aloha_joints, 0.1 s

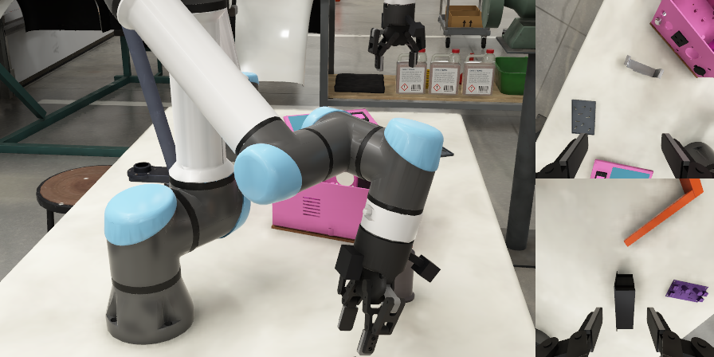R joints -35 -1 126 118 104 117, 418 -579 119, -23 -13 -97, 47 -88 1, 56. L joints -6 -11 109 98 90 -66, 479 330 282, 0 0 -100, -87 -50 0, 85. Camera 427 -1422 690, -14 91 -38, 99 15 -2
[-0.105, -0.187, 1.907, 1.715, 1.570, -1.154, 1.00, -0.614, -0.020, 2.204, 2.065, 1.809, 2.049, 0.65]

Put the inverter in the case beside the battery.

[-0.104, -0.186, 1.907, 1.715, 1.570, -1.154, 1.00, -0.616, -0.011, 2.214, 2.085, 1.809, 2.047, 0.65]
